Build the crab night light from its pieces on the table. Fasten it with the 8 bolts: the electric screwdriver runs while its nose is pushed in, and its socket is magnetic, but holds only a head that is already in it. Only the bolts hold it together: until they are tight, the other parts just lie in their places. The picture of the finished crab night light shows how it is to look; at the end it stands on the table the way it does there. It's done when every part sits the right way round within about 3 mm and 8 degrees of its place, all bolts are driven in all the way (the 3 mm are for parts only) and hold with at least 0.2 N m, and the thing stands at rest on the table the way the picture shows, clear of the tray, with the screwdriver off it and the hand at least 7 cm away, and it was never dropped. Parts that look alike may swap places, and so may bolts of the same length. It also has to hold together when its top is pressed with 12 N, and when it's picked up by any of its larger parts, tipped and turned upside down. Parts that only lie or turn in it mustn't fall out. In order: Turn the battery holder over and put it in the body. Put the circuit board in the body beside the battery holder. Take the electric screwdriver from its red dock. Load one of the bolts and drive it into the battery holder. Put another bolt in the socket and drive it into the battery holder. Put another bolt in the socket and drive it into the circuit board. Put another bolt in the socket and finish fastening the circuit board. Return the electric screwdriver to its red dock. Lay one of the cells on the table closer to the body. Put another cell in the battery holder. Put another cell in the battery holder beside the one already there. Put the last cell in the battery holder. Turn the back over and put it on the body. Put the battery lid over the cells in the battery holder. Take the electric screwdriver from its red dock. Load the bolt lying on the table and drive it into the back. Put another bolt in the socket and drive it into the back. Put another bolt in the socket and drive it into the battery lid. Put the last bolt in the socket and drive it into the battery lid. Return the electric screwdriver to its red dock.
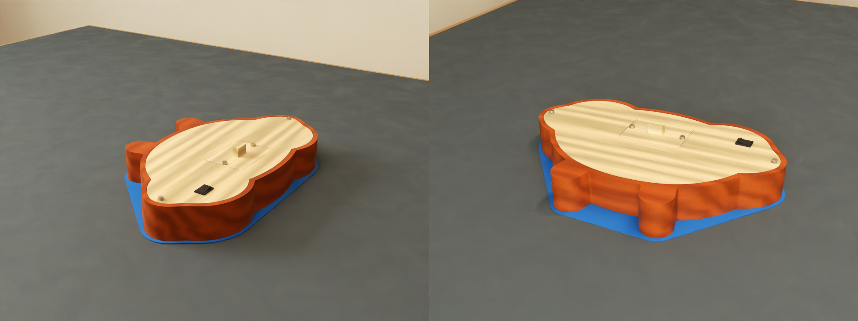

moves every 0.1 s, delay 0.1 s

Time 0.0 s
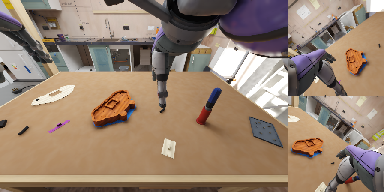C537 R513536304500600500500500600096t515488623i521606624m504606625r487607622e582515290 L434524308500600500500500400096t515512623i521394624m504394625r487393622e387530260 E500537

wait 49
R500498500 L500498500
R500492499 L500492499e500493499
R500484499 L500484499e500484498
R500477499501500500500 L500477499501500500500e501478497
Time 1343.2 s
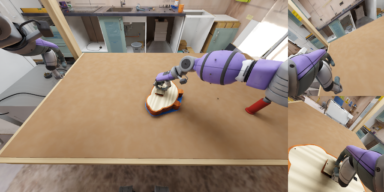C550 R526610360500600501409499542000t517535606i519554608m506544566r490542559e590538296 L427557331499600500535500406024t516480606i517426608m507456574r490460566e380518256 E500550

hold
hold
hold
hold
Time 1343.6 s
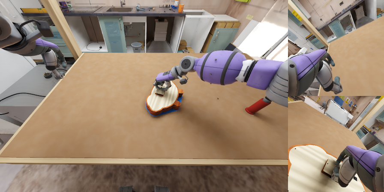C550 R526610360500600501409499542000t518535606i519554608m506544566r490542559e590538295 L427557331499600500535500406024t516480606i517426608m507456574r490460566e380518256 E500550

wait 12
R500501500500500503500
R500502500499500506500
R500503500499500508500
R499502499500500508500
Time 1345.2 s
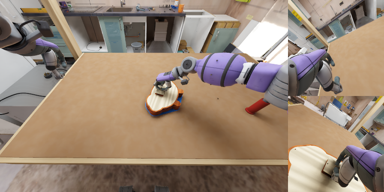C550 R526610360494600500410494542000t518535606i519554608m506544566r490542559e591540295 L427557331499600500535500406024t516480606i517426608m507456574r490460566e380518256 E500550

R499502499500500508500
R499502500499500507500
R500503500499500505500
R500503500
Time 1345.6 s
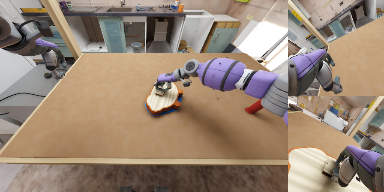C550 R525611360483599499411485542000t518535606i519554608m506544566r490542559e592546293 L427557331499600500535500406024t516480606i517426608m507456574r490460566e380518256 E500550

R501502500
hold
R501501500
R502501501
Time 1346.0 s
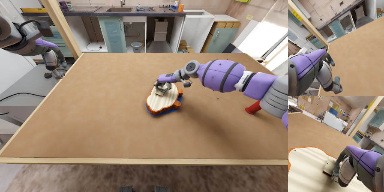C550 R525612360482598499411484542000t518535606i519554608m506544566r490542559e592547292 L427557331499600500535500406024t516480606i517426608m507456574r490460566e380518256 E500550

R502501501
R502501501
R501501501501500498500
R500502500501500496500e498492502
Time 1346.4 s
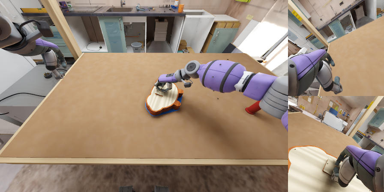C550 R526612360482598499411484542000t518535606i519554608m506544566r490542559e592547292 L427557331499600500535500406024t516480606i517426608m507456574r490460566e380518256 E500550

R500502500501500496500t500503499
R500502500501500496500
R500502500501500495500
R500502500501500495500
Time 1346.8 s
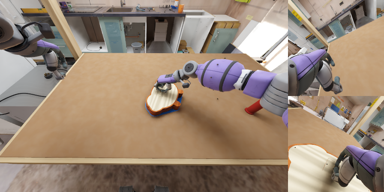C550 R523612353487599501410488542000t518536606i519553608m506544567r490542559e588543286 L424555323499600500535500406024t516480606i517426608m507456574r490460566e377517248 E500550

R499503500501500497500 L500500500
R499503499501500498500
R499502499
hold
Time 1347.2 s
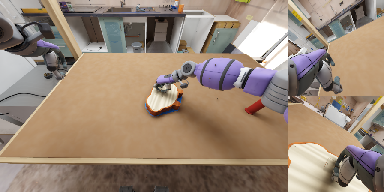C550 R522612353493600502409493542000t518536606i519553607m506544567r490542559e588541286 L424555322499600500535500406024t516480606i517426608m507456574r490460566e377517248 E500550

hold
R500502500
hold
R500501500
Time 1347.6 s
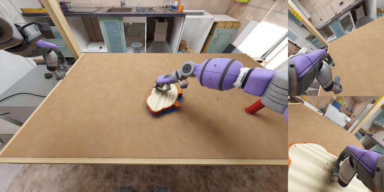C550 R522613353493600502409493542000t518536606i519553607m506544567r490542559e588541286 L424555322499600500535500406024t516480606i517426608m507456574r490460566e377517248 E500550

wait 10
Rt500503499
Ri500497499
hold
Rt500502499i500499499
Rt500501500i500502500m500500501r500500501
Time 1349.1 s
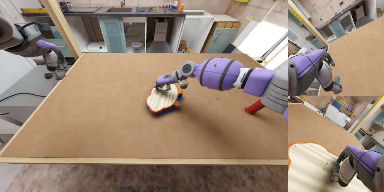C550 R522613353493600502409493542000t517536606i519553608m506544567r490542559e588541286 L424555322499600500535500406024t516480606i517426608m507456574r490460566e377517248 E500550

Rt500499500i500503500
Rt500497500i500505500m500500502r500499502
Rt500494500i499506500m500499502r500499502
Rt500493500i499508500m500499504r500499503
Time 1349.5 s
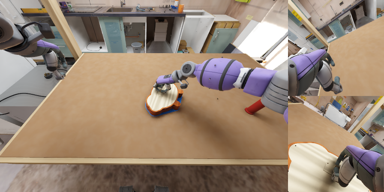C550 R522613353493600502409493542000t517535606i519556608m506544568r490541560e588541286 L424555322499600500535500406024t516480606i517426608m507456574r490460566e377517248 E500550

Rt500496500m500499504r500500504
Ri499504500m500500504
hold
Rr500500501
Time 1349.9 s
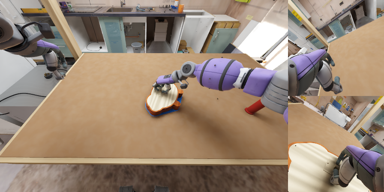C550 R522613353493600502409493542009t517529606i518564608m506543573r490541565e588542286 L424555322499600500535500406024t516480606i517426608m507456574r490460566e377517248 E500550

Rm500500501
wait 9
R500499500
R500497500
R500495500
R499493500
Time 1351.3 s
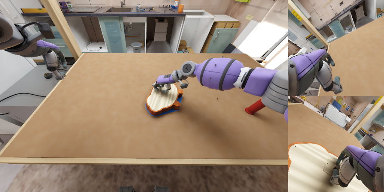C550 R522612353493600502409493542010t517529606i518564608m506543574r490541565e588541286 L424555322499600500535500406024t516480606i517426608m507456574r490460566e377517248 E500550

R499492500
R500491500
R500491500
R500491501
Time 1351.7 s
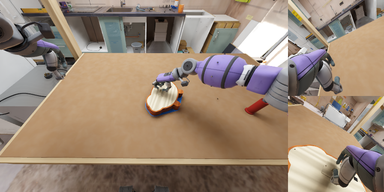C550 R522608353493600503409493542010t517529606i518564608m506543574r490541565e588539286 L424555322499600500535500406024t516480606i517426608m507456574r490460566e377517248 E500550

R500493501
hold
hold
hold
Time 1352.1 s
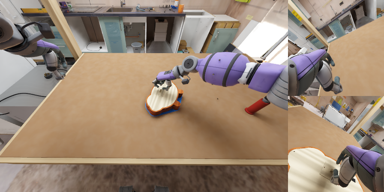C550 R522606353493600502409493542010t517529606i518564608m506543574r490541565e589538286 L424555322499600500535500406024t516480606i517426608m507456574r490460566e377517248 E500550

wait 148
R500497499
R500490499
R504483497500501500500e506486498
R510478493499502500500
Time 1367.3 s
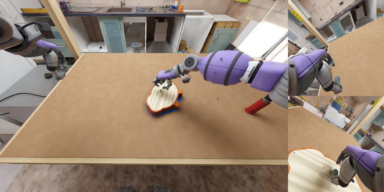C550 R522603352493600502409493542010t517529606i518564608m506543574r490541565e589537286 L424555322499600500535500406024t516480606i517426608m507456574r490460566e377517248 E500550

R517475490499504499500
R524473485499506499500
R527472482499507499500
R528472482499508499500
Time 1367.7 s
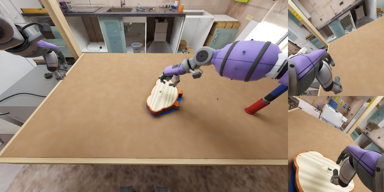C550 R531592347494600502413494548010t517529606i518564608m506543574r490541566e597529281 L424556322500600500535500406024t516480606i517426608m507456574r490460566e377517248 E500550

R528472482499508499500
R529473482499507499500e522484472
R529474481499507499500 Le500503500
R529474481499507499500e519490470
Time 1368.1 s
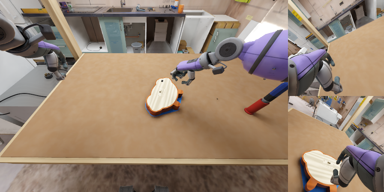C550 R543581340496600502419495558010t517529606i518564608m506543574r490541566e608523269 L424556323500600500535500406024t516480606i517426608m507456574r490460566e377517248 E500550

R528475480498507498500 Le500504500
R528471482499507499500e514492471
R529476481498508499500
R528470484499508499500
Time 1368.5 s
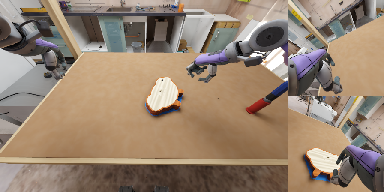C550 R559569339498600502426497567010t517529606i518565608m506543574r490541566e619521263 L427556331499600500535500406024t516480606i517426608m507456574r490460566e380518256 E500550

R527476484498507499500
R525477487499506499500
R520482490499505499500
R514486492499503499500
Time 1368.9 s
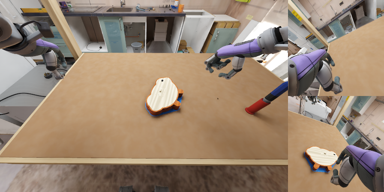C550 R570561333499600501433499574010t517529606i518565608m506543574r490541566e624521252 L427557331500600500535500406024t516480606i517426608m507456574r490460566e380518256 E500550

R509491495499502499500
R504496498
hold
hold
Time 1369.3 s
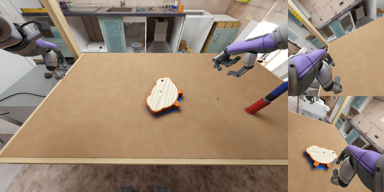C550 R574557331500600500436500577010t517529606i518565608m506543574r490541566e625522248 L427557331499600500535500406024t516480606i517426608m507456574r490460566e380518256 E500550

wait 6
B500498500
B500496500
B500494500
B500492500
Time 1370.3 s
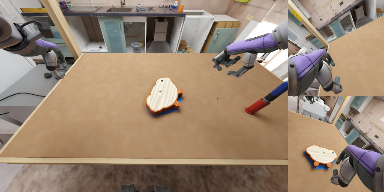C550 R574557331500600500436500577010t517529606i518565608m506543574r490541566e625522249 L428557331500600500535500406024t516480606i517426608m507456574r490460566e381518256 E500550

B500489500
B500486500
B500484500
B500483500
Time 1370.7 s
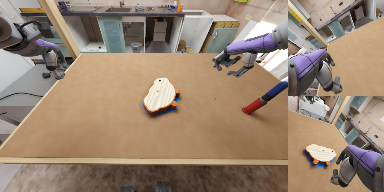C550 R575555325500600500436500577010t517529606i518565608m506543574r490541566e626520243 L428556325500600500535500406024t516480606i517426608m507456574r490460566e381517251 E500550

B500481500
B500479500
B500476500
B500474500
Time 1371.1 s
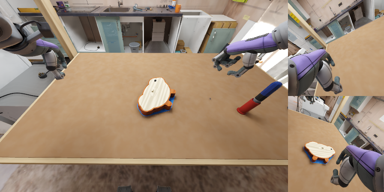C550 R575559326500600500436500577010t517529606i518565608m506543574r490541566e626524244 L428559327500600500534500406024t516480606i517426608m507456574r490460566e381520252 E500550

B500472500
B500471500
B500470500
B500467500
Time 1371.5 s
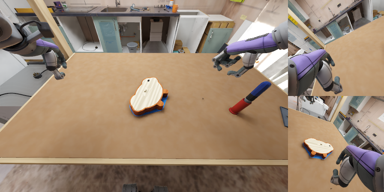C548 R577553328500600500436500577010t517529606i518565608m506543574r490541566e627517247 L430553329499600500535500406024t516480606i517426608m507456574r490460566e382514254 E500550

B500466500
B500465500
B499464500
B499462500
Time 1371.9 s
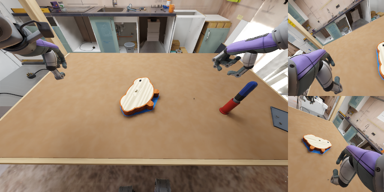C550 R573559327500600500436500577010t517529606i518565608m506543574r490541566e623524245 L426559328499600500535500406024t516480606i517426608m507456574r490460566e378520253 E500550

B500462500
B500461500
B500461500
B500461500
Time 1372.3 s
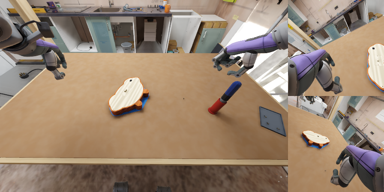C550 R576554326500600500436500577010t517529606i518565608m506543574r490541566e626519244 L429555328499600500534500406024t516480606i517426608m507456574r490460566e382516254 E500550

B500461500
B500460500
B500460500
B500460500
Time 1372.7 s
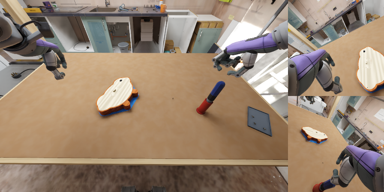C551 R573557324500600500436500577010t517529606i518565608m506543574r490541566e625521242 L426557325499600500534500406024t516480606i517426608m507456574r490460566e380518251 E500550

B500460500
B500460500
B500461500
B500461500
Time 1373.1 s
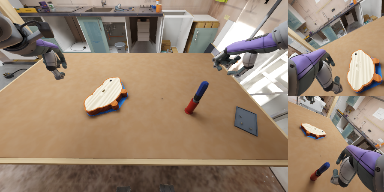C550 R571553325500600500435500576010t517529606i518565608m506543574r490541566e624518243 L424553324499600500535500406024t516480606i517426608m507456574r490460566e379514250 E500550

B500462500
B500463500
B500465500
B500466501
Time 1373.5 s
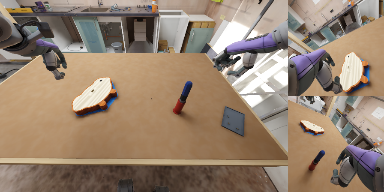C551 R575557324500600500437500577010t517529606i518565608m506543574r490541566e624522241 L428557326499600500533500406024t516480606i517426608m507456574r490460566e380518252 E500550

B500466501
B500468500
B499470499
B499472500
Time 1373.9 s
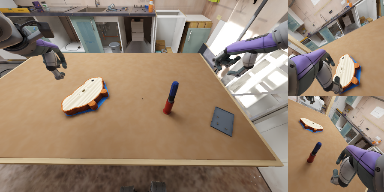C550 R574555324500600500436500577010t517529606i518565608m506543574r490541566e624520242 L427555324499600500535500406024t516480606i517426608m507456574r490460566e379516249 E500550

B500473500
B500474500
B500476500
B500479500
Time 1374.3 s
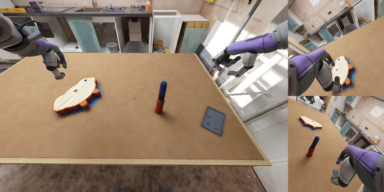C550 R574555326500600500435500576010t517529606i518565608m506543574r490541566e625520244 L427555326499600500535500406024t516480606i517426608m507456574r490460566e380517251 E500550

B500481500
B500483500
B500485500
B500487500
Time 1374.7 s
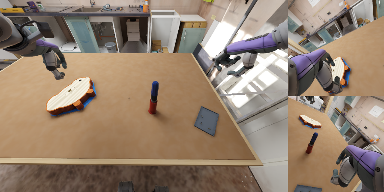C550 R576557321500600500436500577010t517529606i518565608m506543574r490541566e627522239 L429557322499600500534500406024t516480606i517426608m507456574r490460566e382518247 E500550

B500490500
B500492500
B500494500
hold
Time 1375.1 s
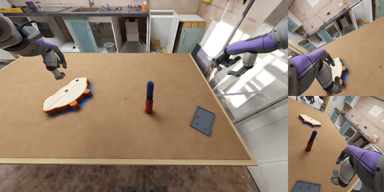C550 R575556328500600500436500577010t517529606i518565608m506543574r490541566e625521245 L428556329499600500534500406024t516480606i517426608m507456574r490460566e380517255 E500550

hold
hold
hold
hold
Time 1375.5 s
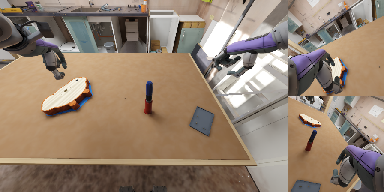C550 R571553326500600500435500576010t517529606i518565608m506543574r490541566e622518245 L424554325499600500536500407024t516480606i517426608m507456574r490460566e377515250 E500550

hold
hold
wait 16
Lt503499501m500500501
Lt521489504i502498499m499498507r500500503
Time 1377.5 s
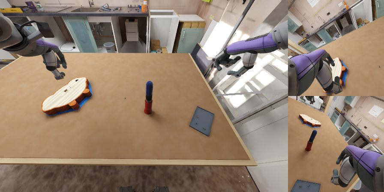C550 R571553326500600500435500576010t517529606i518565608m506543574r490541566e622518245 L424554325499600500536500407024t516480606i517426608m507456574r490460566e377515250 E500550

Lt542470499i503496498m498489521r499497513
Lt548451487i504494498m498476529r498485528
Lt532440471i503495498m499464528r497472533
Lt509452473i503497499r498465526
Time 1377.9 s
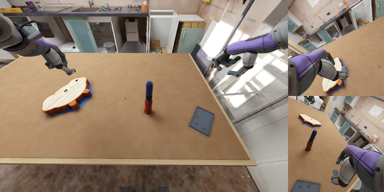C550 R571553326500600500435500576010t517529606i518565608m506543574r490541566e622518245 L424554325499600500536500407005t557455608i519423606m505447594r489457580e377515250 E500550

Lt497471481i503499500m501483507r499480511
Lt494487493m500493502r499488504
Lt496494496i501500500r500495501
Lt497498501
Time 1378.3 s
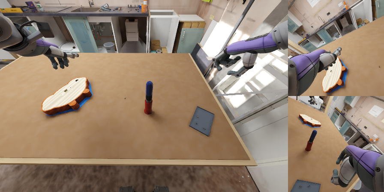C550 R571553326500600500435500576010t517529606i518565608m506543574r490541566e622518245 L424554325499600500536500407000t567407580i523420605m505418611r487426605e377515250 E500550

Lt498499500
hold
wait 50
B500504500
B500511500
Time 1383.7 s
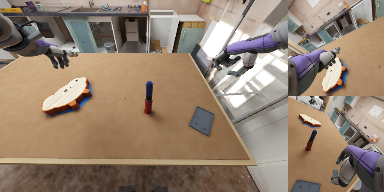C550 R571553326500600500435500576010t517529606i518565608m506543574r490541566e622518245 L424554325499600500536500407000t564404580i523420605m505416611r487422605e377515250 E500550

B499519500
B499525500
B499529500
B499532500
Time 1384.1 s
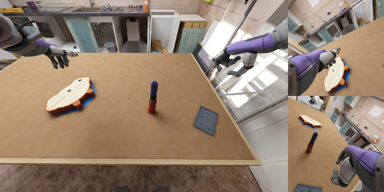C550 R574557321500600500436500577010t517529606i518565608m506543574r490541566e624522239 L427557321499600500534500406000t564404580i523420605m505416611r487422605e379518247 E500550

B498531500
B498529500
B499525500
B500519500
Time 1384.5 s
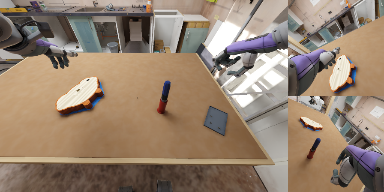C550 R570555326500600500436500577010t517529606i518565608m506543574r490541566e620520243 L423556327500600500534500406000t564404580i523420605m505416611r487422605e375517253 E500550

B500511500
hold
hold
hold
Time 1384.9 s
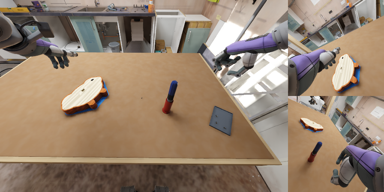C550 R573555326500600500436501577010t517529606i518565608m506543574r490541566e624520244 L426555326500600500535500406000t564404580i523420605m505416611r487422605e379517251 E500550

hold
hold
hold
hold
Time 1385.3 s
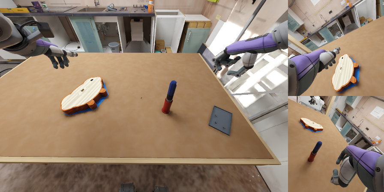C550 R572555326500600500436500576010t517529606i518565608m506543574r490541566e623520244 L425555326499600500535500406000t564404580i523420605m505416611r487422605e378516251 E500550

hold
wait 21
L507501499501502502500
L515501497501504504500
L525502495502507507500
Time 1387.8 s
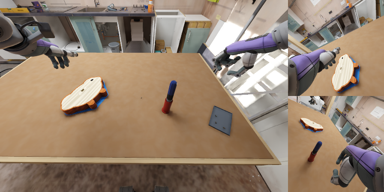C550 R572555326500600500436500576010t517529606i518565608m506543574r490541566e623520244 L426555326498600500534501406000t564404580i523420605m505416611r487422605e379516252 E500550

L534503493503510509500
L539504491503511511500
L543504490503512512500e522485533
L544505490504512512500
